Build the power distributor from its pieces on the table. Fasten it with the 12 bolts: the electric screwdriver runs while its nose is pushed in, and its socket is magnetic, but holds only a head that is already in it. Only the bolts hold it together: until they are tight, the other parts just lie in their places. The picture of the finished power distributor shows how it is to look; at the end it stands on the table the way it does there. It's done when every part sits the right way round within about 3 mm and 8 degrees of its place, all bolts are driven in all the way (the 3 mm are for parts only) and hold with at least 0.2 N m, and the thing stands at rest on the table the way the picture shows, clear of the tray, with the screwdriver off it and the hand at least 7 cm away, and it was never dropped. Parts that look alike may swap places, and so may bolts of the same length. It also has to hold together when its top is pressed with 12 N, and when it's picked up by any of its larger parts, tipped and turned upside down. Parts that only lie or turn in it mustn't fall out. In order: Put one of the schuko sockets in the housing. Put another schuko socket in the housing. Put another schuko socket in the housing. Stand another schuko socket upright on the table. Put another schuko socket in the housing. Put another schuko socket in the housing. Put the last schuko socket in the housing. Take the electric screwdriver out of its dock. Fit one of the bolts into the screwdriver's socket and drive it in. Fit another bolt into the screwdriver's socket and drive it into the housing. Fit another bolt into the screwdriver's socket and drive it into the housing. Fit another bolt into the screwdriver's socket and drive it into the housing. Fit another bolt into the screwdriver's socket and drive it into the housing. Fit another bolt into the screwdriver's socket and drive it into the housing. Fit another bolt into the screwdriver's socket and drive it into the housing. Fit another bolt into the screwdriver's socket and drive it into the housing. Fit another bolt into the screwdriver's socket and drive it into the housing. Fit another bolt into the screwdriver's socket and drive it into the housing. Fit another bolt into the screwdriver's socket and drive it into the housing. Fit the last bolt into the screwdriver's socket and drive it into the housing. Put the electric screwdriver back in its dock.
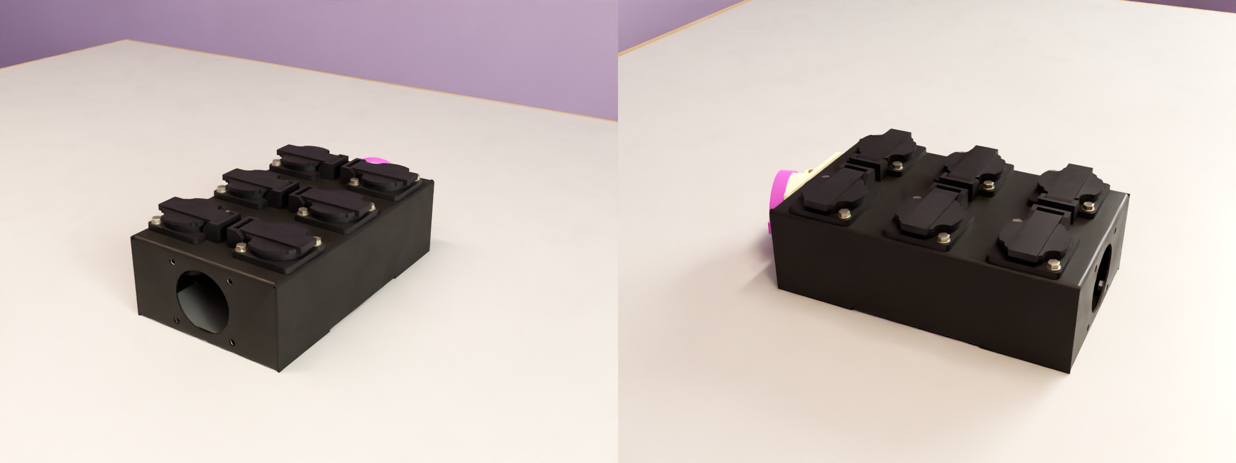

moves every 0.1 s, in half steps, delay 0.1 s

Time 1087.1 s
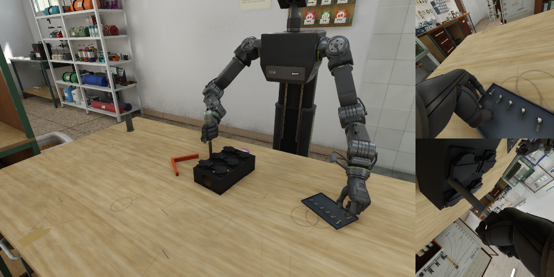C525 R488602467423512438564515424000t530555586i516529561m504526563r493522558l482523559e506588585 L599640399465594502506500600006t515474590i515447591m505464562r492466555l482467550e646596490

R504494505r498515484
R502494503
hold
R502498503498500501500i500507482
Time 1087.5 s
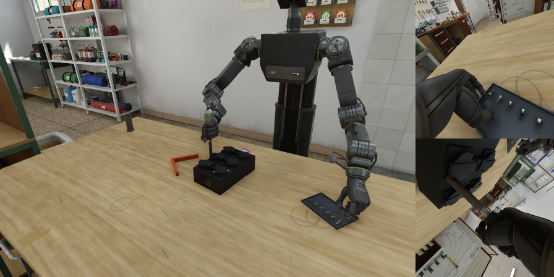C525 R488601467423511438563516424000t530555586i516529561m505526563r493522558l482523559e506588585 L599641399465594502506500600006t515474590i515447591m505464562r492466555l482467550e647596490

Rr498515485
hold
hold
hold
hold
Rm500512483
hold
hold
hold
Rr499515485
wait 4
Rr498515485
hold
hold
Rt497504498
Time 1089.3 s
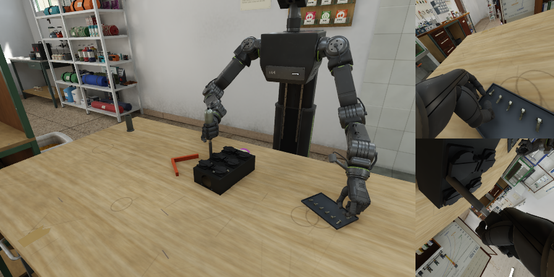C525 R489601467423511438563516424000t530555585i516529561m504526563r493523560l482523559e506588586 L599641399465594502506500600006t515474590i515447591m505464562r492466555l482467550e647596490

hold
hold
hold
hold
Rm499512483
hold
hold
Rt498504497
hold
hold
Rm500512484
hold
hold
Rm501512483
hold
hold
hold
Rt499503499
hold
hold
Rl499511478
hold
hold
hold
hold
hold
Rt498504497
Rm500512484
hold
hold
hold
hold
hold
hold
hold
Rt498503499
hold
hold
hold
hold
Rt498504498m499512483
hold
hold
hold
hold
hold
Rm500512484
hold
hold
Rt498504497m501512483
hold
hold
hold
hold
hold
hold
hold
Rr498515486
hold
hold
Rt498504499
Rm500512484r498514484
hold
Rl500512478
Rl499512478
Rt498504497
hold
Rr499514483
hold
hold
hold
hold
hold
Ri499507482
hold
Rm499512484
hold
Rt498504497r498513483
hold
hold
Rm500512484r499514482
hold
hold
Rm501512484
Rt498503499
hold
hold
hold
hold
Ri500507482
hold
hold
hold
Rm500512484
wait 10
Rm499512484r498513482
hold
hold
hold
Rm500512484
hold
hold
Ri499507482
Rr499514482
hold
Rm501512484
hold
hold
hold
hold
L497500502
L494502502500504500500
Rm500512484 L491504502500506500500
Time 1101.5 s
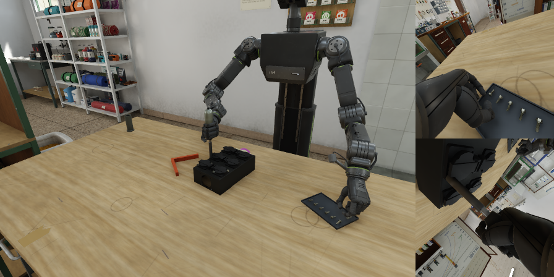C525 R489601467423510438563516424000t530555586i516529561m505526563r493523560l482523559e506588586 L598641399465594502506500600006t515474590i515447591m505464562r492466555l482467550e646596490

L491506502500506500500
L492506503500506500500
L492508503500508500500
L491508504500508500500
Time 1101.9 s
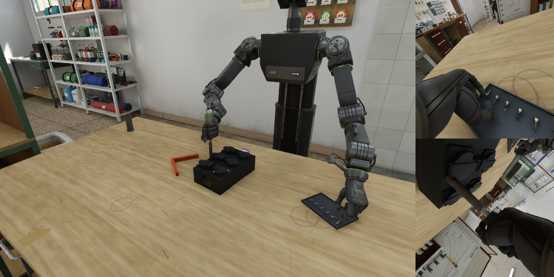C525 R489601467423511438563516424000t530555586i516529561m505526563r493523560l482523559e506588586 L597642399465594504510500599006t515474590i515447591m505464562r492466555l482467550e645595489

L491508502500508500500
L490506503500508500500
L491506502
Ri500507482 L491506502500506500500
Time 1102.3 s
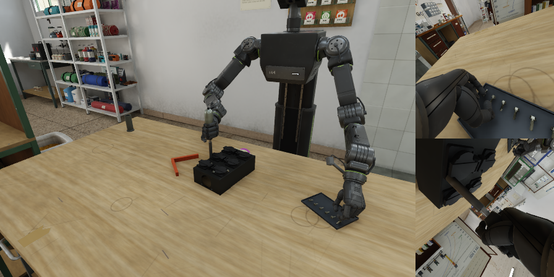C525 R489601467423511438563516424000t530555586i516529561m505526563r493523560l482523559e506588586 L595644399466594505515500599006t515474590i515447591m505464562r492466555l482467550e644594488

L491508502500506500500
L492508503500506500500
L497508502
Rt498504497 L500508503
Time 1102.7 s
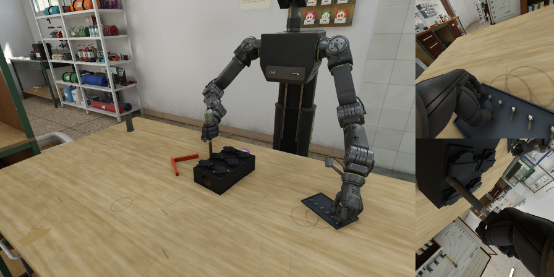C525 R489601467423511438563516424000t530555586i516529561m505526563r493523560l482523559e506588586 L594645399466594506518500598006t515474590i515447591m505464562r492466555l482467550e643593487

L500508503
L500508503
L500508503
Rm499512484 L501506502
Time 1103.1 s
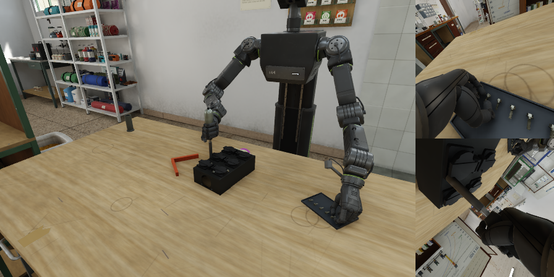C525 R488601467423511438563516424000t530555585i517529561m505526563r493523560l482523559e506588586 L593647399466594506518500598006t515474590i515447591m505464562r492466555l482467550e643593487

L501508502
R501498502t498503499 L501498502i500500501
Rm500512484
hold
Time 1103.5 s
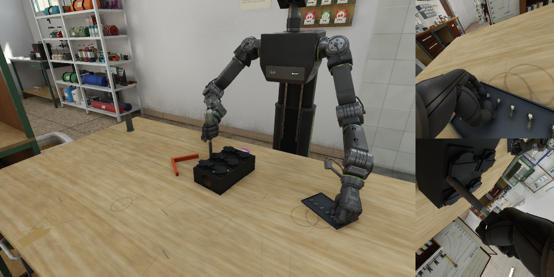C525 R488601467423510438563516424000t530555585i516529561m504526563r493523560l482523559e506588586 L593647399466594506518500598006t515474590i515447592m505464562r492466555l482467550e643593487

hold
hold
Li499499500
hold
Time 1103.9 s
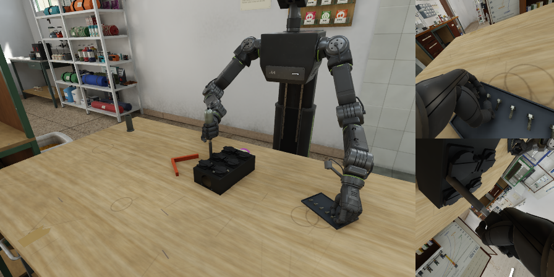C525 R488601467423510438563516424000t530555585i517529561m504526563r493523560l482523559e506588586 L593647399466594506518500598006t515474590i515447592m505464562r492466555l482467550e643593487

hold
hold
Ri499507482
hold
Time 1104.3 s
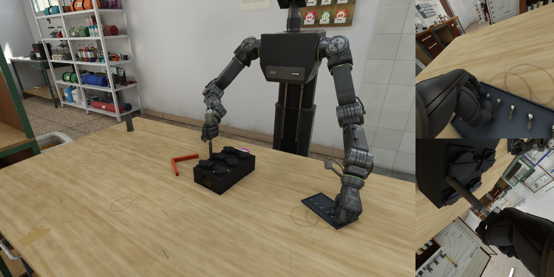C525 R488601467423510438563516424000t530555585i516529561m504526563r493523560l482523559e506588586 L594647399466594506518500598006t515474590i515447592m505464562r492466555l482467550e643593487

Rm501512484
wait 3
Rt498504498m500512484
Li500501500
hold
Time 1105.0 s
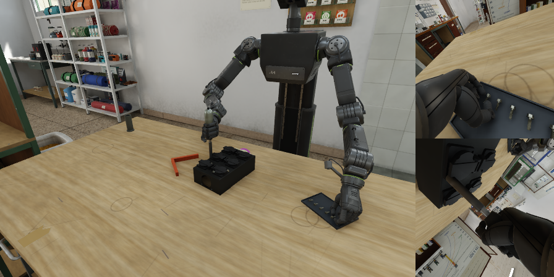C525 R488601467423510438563516424000t530555586i516529561m505526563r493523560l482523559e506588586 L594647399466594506518500598006t515474590i515447592m505464562r492466555l482467550e643593487

hold
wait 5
Li500501500
L501498504
L501496504t500498499i501503499r500500499
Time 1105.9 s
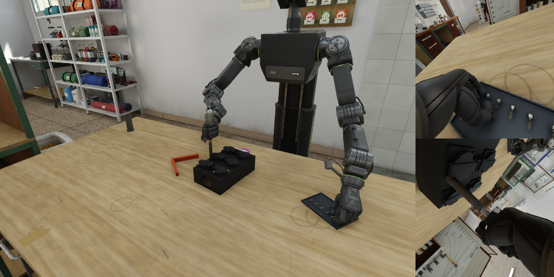C525 R488601467423510438563516424000t530555586i516529561m505526563r493523560l482523559e506588586 L594647399466594506518500598006t515474590i515448592m505464562r492466555l482467550e643593487

Lt500495498i501506497m500500497r500500498l501499498
Lt500493498i501507497r500500497
Rm499512484
L500498500t500496499m500500497r500500498l500500498
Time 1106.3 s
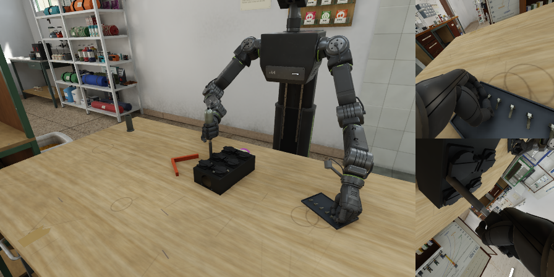C525 R489601467423510438563516424000t530555586i516529561m505526563r493523560l482523559e506588586 L594647399466594507518500598000t515468588i516454589m505464559r492466553l482467548e643593487

Rt498504497 L500500500t500497499i500503500r500500498l500500498
Rm500512484 Lt499503502i499496503m500500499r500500499l501500500
L501502502i499496503m500500505r500499503l500500503
L502504503t500503502i499495503
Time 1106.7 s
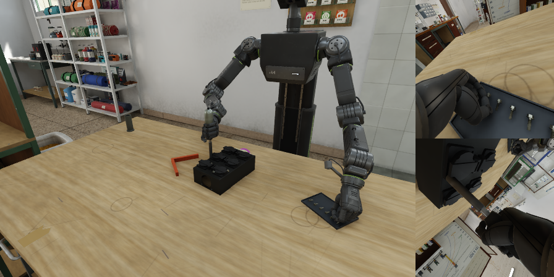C525 R489601467423510438563516424000t530555585i516529561m504526563r493523560l482523559e506588586 L593647399466594506518500598000t515468589i516454590m505464557r492466552l483467547e643593487

L501498502
Lr500500501
hold
Lr500501501l500501501
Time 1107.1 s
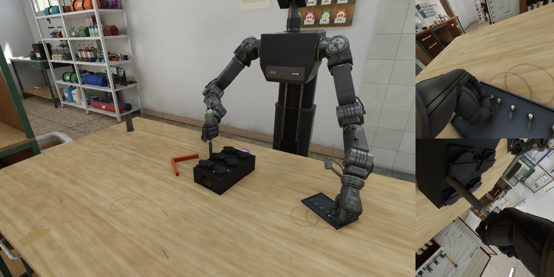C525 R489601467423510438563516424000t530555585i516529561m504526563r493523560l482523559e506588586 L594647399466594507518500598000t515470590i515450592m505464562r492466555l482467549e643593487

Li500501499
Rt498504499
hold
Rm501512484
hold
Rt498504497
hold
Rm500512484
Ri500507482
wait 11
Rm499512484 Lt500498500i500502500
Lt500496500i501504500
Lt500496500i501504500
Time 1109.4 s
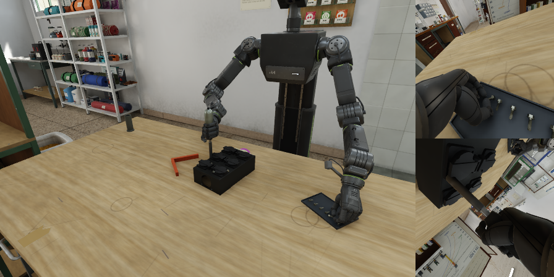C525 R489601467423510438563516424000t530555585i517529561m504526563r493523560l482523559e506588586 L594647399466594507518500598000t515468590i515453592m505464562r492467556l482468550e643593487

L501498504t500496500i501505500
Rm500512484 Lt500497500i500504500
Lt500500499i500501499
L500500503t500497498i500503497m500500499r500500498l500499498
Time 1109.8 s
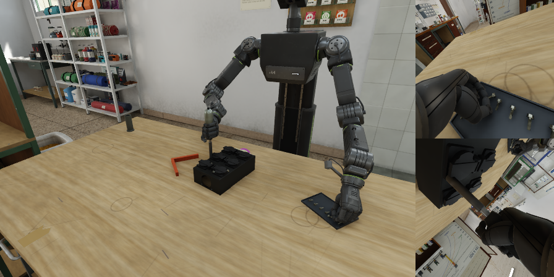C525 R489601467423510438563516424000t530555585i517529561m504526563r493523560l482523559e506588586 L594647399466594507518500598000t515466591i516455592m505464562r492467556l482468550e643593487

Ri499507482 Lt501495496i501505496m500500497l501500498
Lr500500497l501500498
Lt501495497m500500497l501500498
Lm500500497r500500498l501500498
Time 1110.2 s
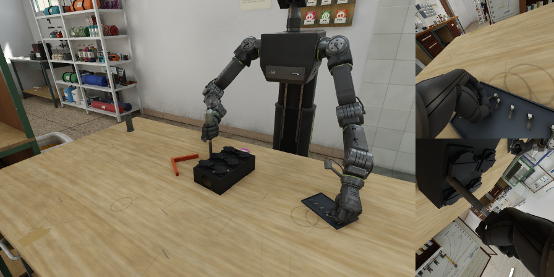C525 R489601467423510438563516424000t530555585i516529561m504526563r493523560l482523559e506588586 L593647399466594507518500598000t515465589i516456591m505464559r492467553l483467548e643593487

Lr500500498l500500498
Rm501512484 Lm500500497r500500498l500500498
Lr500500498l500500498
Lm500500497r500500498
Rr498513481 Lr500500498l500499498
Rm500512484 Lt500497499i500503499m500499498r500499498
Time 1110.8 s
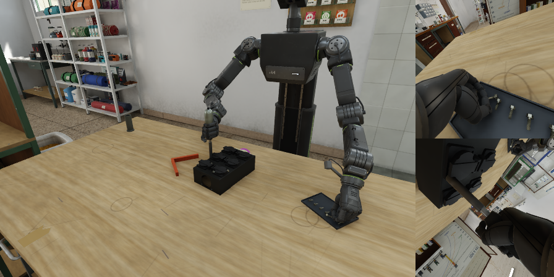C525 R489601467423510438563516424000t530555585i516529561m505526563r493523560l482523559e506588586 L593647399466594507518500598000t515465589i516456591m505463555r492467550l482467545e643593487

L501494502t500498499
L501492502m500499500r500499500l500499500
L501488502m500500501r500498500
Ri499507483r498515483 L504482502i500502499m500500502l500500501
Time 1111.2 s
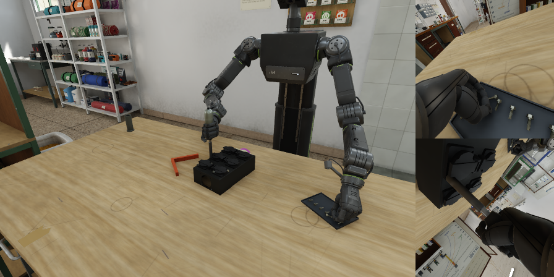C525 R489601467423510438563516424000t530555585i516529561m505526563r493521558l482523559e506588586 L593646399466594507518500598000t515466590i516456591m505462554r492465548l482466544e643593487

L513476500r500499501
Rr498515484 L523470498t500498499
L528470494m500500501l500500501
L526472495
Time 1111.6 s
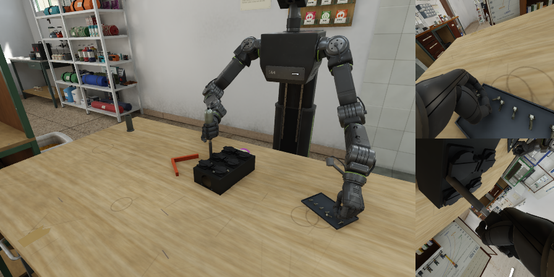C525 R489601467423510438563516424000t530555585i516529561m505526563r493521558l482523559e506588586 L596642398466594506518500598000t514466590i516456591m505463555r492464549l482466545e646593487

Lm500500501r500501501
L508490501
Rr499515485l499512479 Lm500500501
hold
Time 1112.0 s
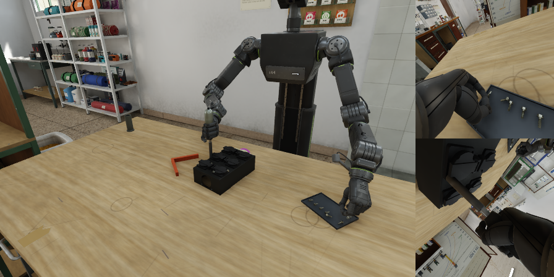C525 R489601467423510438563516424000t530555585i516529561m505526563r493522558l482523559e506588586 L598640398466594507518500598000t514466590i516456591m506463556r492465550l482466545e647593487

hold
Rr498515485
Rm499512484
hold
Ll501500501
Rm500512484 L504498502t500499500i500501500m500500501r500500501
L508498501t500503500i499497500m500501503r500500502l501501502
Lt500506500i499493500m500500504r500501504l500501503
L506498501t500506500i499493500m500500504r500501504l500501503
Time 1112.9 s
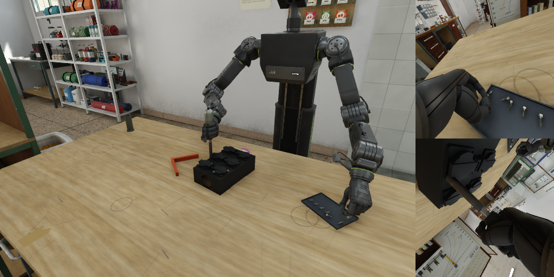C525 R489601467423510438563516424000t530555585i516529561m504526563r493522559l482523559e506588586 L599640398466594507518500598000t514467590i516455591m506463558r492466552l483466547e648593487

Ri500507482 Lm500501503l500500503
Rr498515485 Lt500502501m500500502l500500502
Ll500500501
hold
Rm501512484
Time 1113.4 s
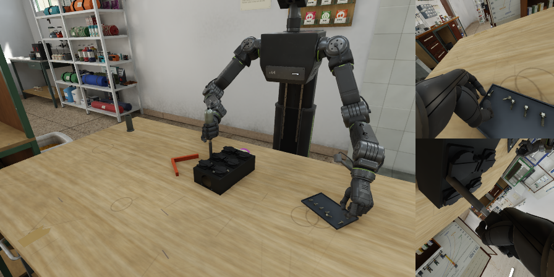C525 R489601467423510438563516424000t530555585i517529561m505526563r493523560l482523559e506588586 L599640398466594507518500598004t514472591i515448592m506463562r492466555l482467550e648593487

hold
hold
hold
hold
Rm500512484
hold
hold
hold
hold
hold
Rl499512478
Rr499515486
hold
hold
hold
Rt499504498r498514484
hold
hold
hold
Rm499512484
hold
hold
Rm500512484
Rr499514483
hold
hold
Ri499507483r498514483
hold
Rt498504497
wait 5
Rt498503499m501512484
hold
Rt497503499
hold
Rm500512484
hold
Rr499514482
hold
hold
hold
hold
Rt498504498
hold
hold
hold
hold
Rr498514482
hold
Rt498504497m499512484l499512479
hold
hold
Rm500512484
Rr498515484
hold
hold
hold
Rr498515485
L501498502500502500500
L497496502500510500500
